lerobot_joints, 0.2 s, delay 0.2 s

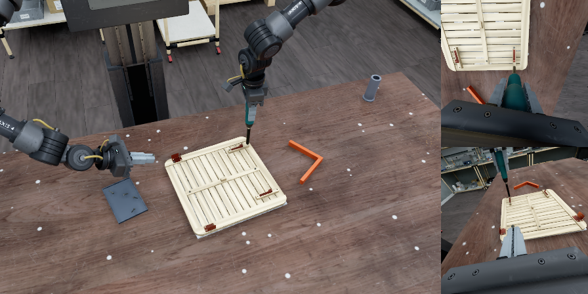R joints 57 36 -107 93 -10 20 -139, 419 -44 134, -8 90 -43, 99 11 3, 2. L joints 89 44 -124 127 -62 -20 -111, 367 298 177, 0 0 -100, -99 15 0, 34. Torso joints 869. Base. Camera 1189 -86 1007, -63 22 -74, 32 95 1
{"right_j1.pos": 56.7, "right_j2.pos": 36.0, "right_j3.pos": -106.5, "right_j4.pos": 93.0, "right_j5.pos": -9.7, "right_j6.pos": 20.0, "right_j7.pos": -139.2, "right_grip.pos": 2, "left_j1.pos": 89.0, "left_j2.pos": 44.2, "left_j3.pos": -123.7, "left_j4.pos": 126.6, "left_j5.pos": -61.8, "left_j6.pos": -20.2, "left_j7.pos": -111.2, "left_grip.pos": 31, "t1.pos": 869.1, "forward.pos": 0.0, "left.pos": 0.0, "turn_left.pos": 0.0}

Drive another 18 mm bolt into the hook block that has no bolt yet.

{"right_j1.pos": 49.2, "right_j2.pos": 31.0, "right_j3.pos": -100.5, "right_j4.pos": 82.9, "right_j5.pos": -1.6, "right_j6.pos": 34.9, "right_j7.pos": -137.2, "right_grip.pos": 3, "left_j1.pos": 88.5, "left_j2.pos": 44.2, "left_j3.pos": -123.8, "left_j4.pos": 126.3, "left_j5.pos": -61.5, "left_j6.pos": -20.6, "left_j7.pos": -111.7, "left_grip.pos": 0, "t1.pos": 868.9, "forward.pos": 0.0, "left.pos": 0.0, "turn_left.pos": 0.0}
